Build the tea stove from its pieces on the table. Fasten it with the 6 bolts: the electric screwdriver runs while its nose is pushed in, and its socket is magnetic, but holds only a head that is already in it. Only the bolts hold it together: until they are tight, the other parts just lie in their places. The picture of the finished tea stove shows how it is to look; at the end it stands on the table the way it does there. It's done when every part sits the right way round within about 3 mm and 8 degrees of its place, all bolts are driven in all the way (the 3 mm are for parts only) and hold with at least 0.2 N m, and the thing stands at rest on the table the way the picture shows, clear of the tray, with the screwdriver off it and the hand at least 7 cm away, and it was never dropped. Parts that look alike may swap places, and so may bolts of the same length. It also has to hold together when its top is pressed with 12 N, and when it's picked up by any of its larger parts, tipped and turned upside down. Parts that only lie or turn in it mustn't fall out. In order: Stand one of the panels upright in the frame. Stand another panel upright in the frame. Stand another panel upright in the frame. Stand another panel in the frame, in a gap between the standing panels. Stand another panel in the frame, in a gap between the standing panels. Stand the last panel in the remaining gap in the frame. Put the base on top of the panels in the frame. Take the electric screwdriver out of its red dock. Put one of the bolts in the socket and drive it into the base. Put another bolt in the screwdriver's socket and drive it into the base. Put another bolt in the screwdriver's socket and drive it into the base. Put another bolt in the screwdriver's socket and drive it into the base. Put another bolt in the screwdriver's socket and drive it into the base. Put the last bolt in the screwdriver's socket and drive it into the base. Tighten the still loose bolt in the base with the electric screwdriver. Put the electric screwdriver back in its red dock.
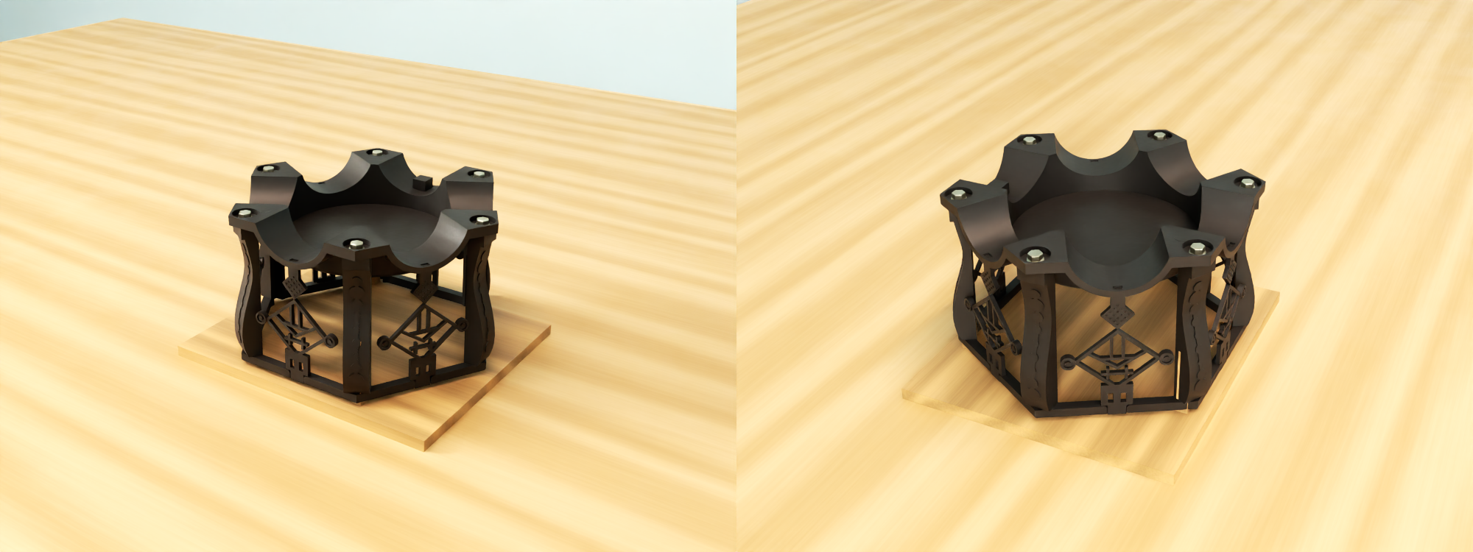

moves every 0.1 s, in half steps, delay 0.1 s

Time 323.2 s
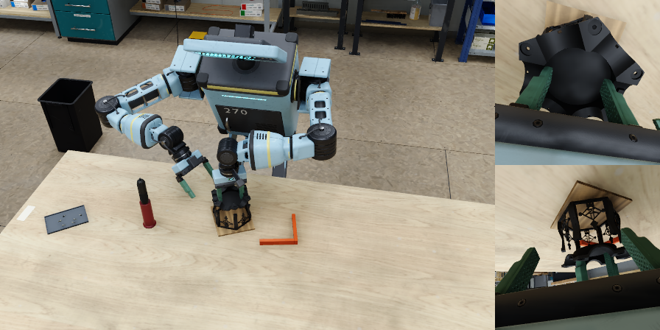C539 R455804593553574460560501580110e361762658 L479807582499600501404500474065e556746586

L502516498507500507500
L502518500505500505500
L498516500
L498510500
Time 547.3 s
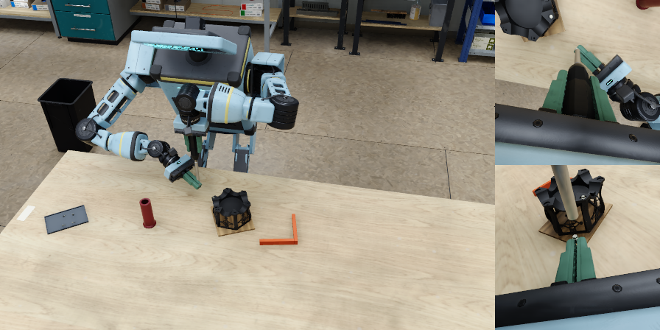C539 R449811603573537443439498421002e336789661 L448768602500600500402500520028e524725599

L504528503
L504524501
L502516500
L500510502
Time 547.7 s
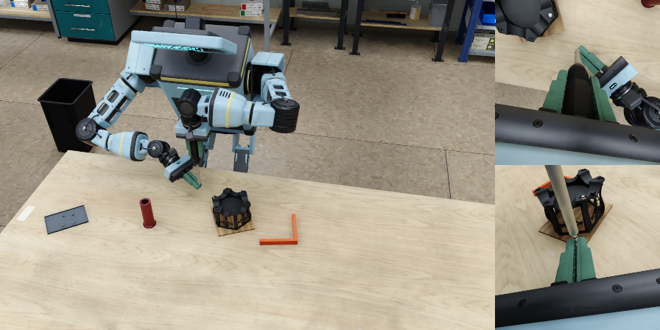C539 R449811603573537443439498421002e336789661 L449773603500600500402500520028e525729598

L500504502
L500502500500494500500e500494502
R500496500e498502498 L500502500502456500500
L498504500502412500500e500486502
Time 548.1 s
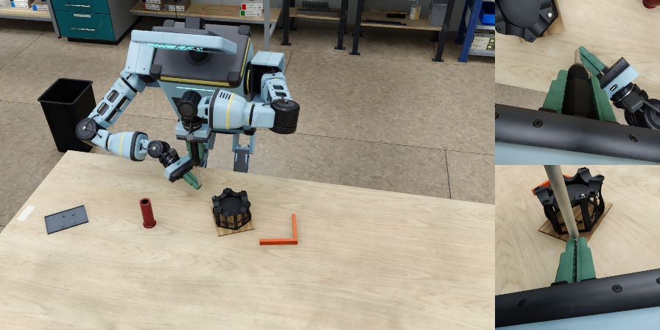C539 R449812603573538443439498421002e336789662 L449775603500600500402500518028e525729598

Re496508497 L500506500500390498500
L502496500498392498500e503474507
Re498506500 L504508503500430500500
L502498502500480500500e502494500
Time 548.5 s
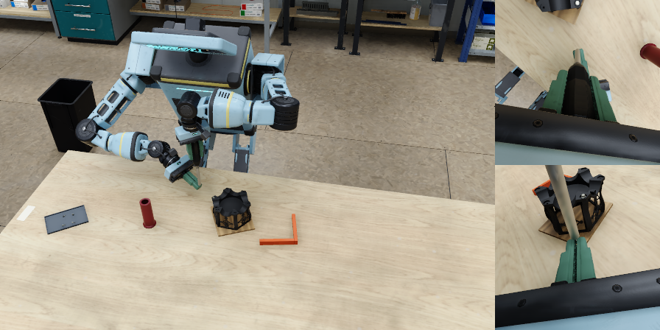C539 R449812604573538443439499420002e336791661 L449775603501600501415501447028e525726599

Re499494504 L501500504500538498500
L501508506500588498500e495520495
Re498506500 L501502504502612498500
R498494498 L500496500502616498500e495510497
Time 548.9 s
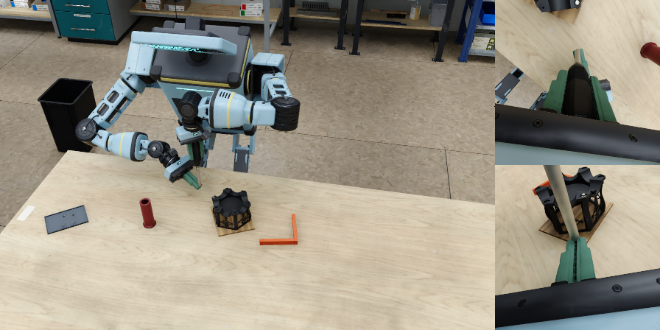C539 R449812604573538444439499420002e336789661 L449776604500600500406500467028e526727599

L500504498503614496500
L501498496500614498500
L502502498500616498500
L504500499500610498500e500512498
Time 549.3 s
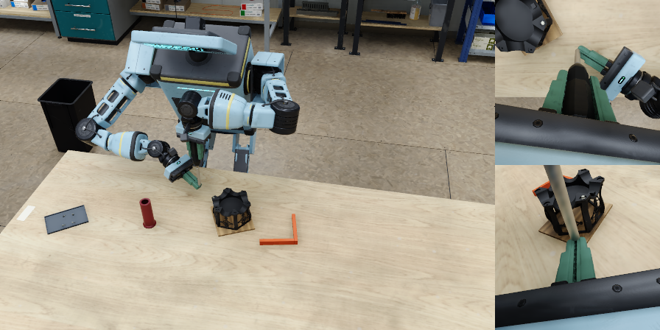C539 R449811603573538443439498421002e336789661 L449775603500600500414500551028e525730598

L504500499500570498500
L502500500500520498500
L500500502498462498500
L500500502500412498500
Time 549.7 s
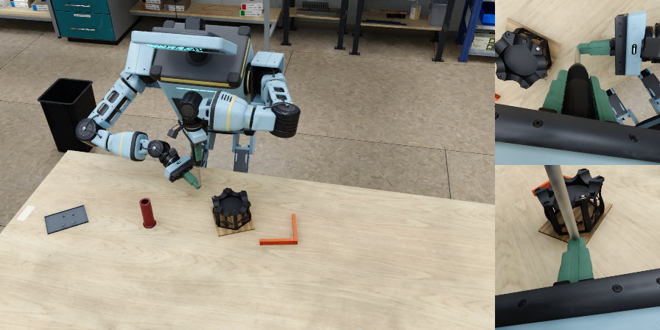C539 R449811603573538443439498421000e336789661 L449775603500600501451499587028e525732598

L500500502500388498500e500482502
L498500502500392500500
L498498500500430500500
L500498500502474500500
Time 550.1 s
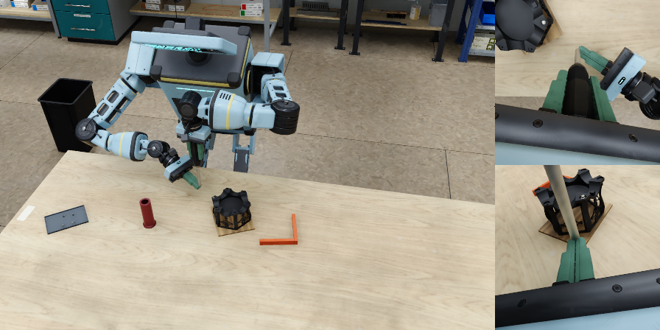C539 R449811603573537443439498421000e336789661 L449775603500600500405500531028e525729598

hold
L500500500500500500500
hold
hold
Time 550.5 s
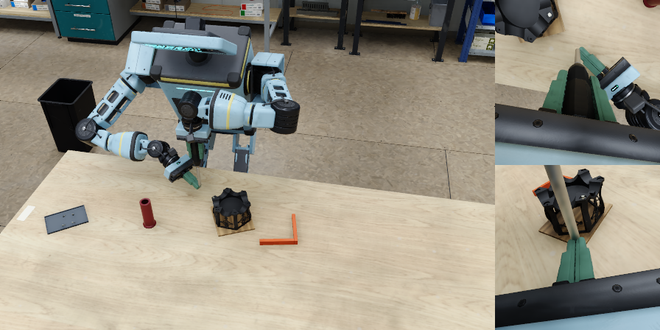C539 R448811603573537443439498421000e336789661 L449775603500600500402500520028e525729598

hold
R500500500500500500514
R500500500500498500511
hold
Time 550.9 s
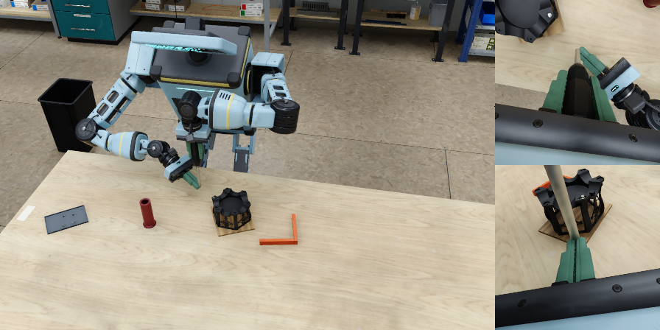C539 R448811603573538443439498421005e336789661 L449775603500600500402500520028e525729598

hold
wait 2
L500496500
L500492500
L500484502
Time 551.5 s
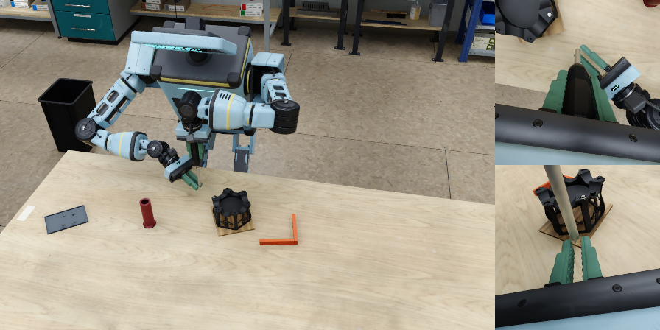C539 R448811603574537444440498420012e335789661 L449775603500600500402500520028e525729598

L498474502
L498466500
L498472498
L500482500
